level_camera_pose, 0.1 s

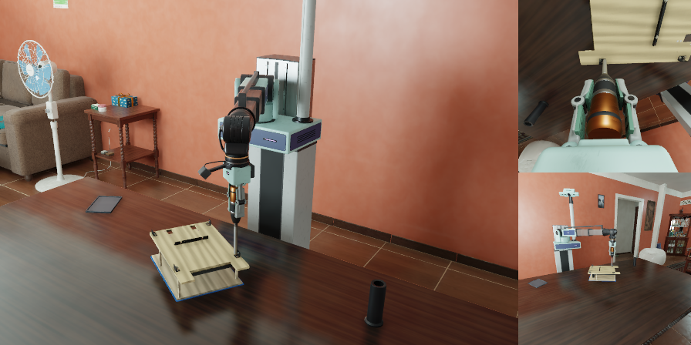R -49 564 1237, 0 100 0, -46 0 89, 34. Base. Camera 792, 1 35 94, 100 -3 0
R488641559500600500454500589034 B500500500

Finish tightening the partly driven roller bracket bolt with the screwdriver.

R488642559500600500454500589000
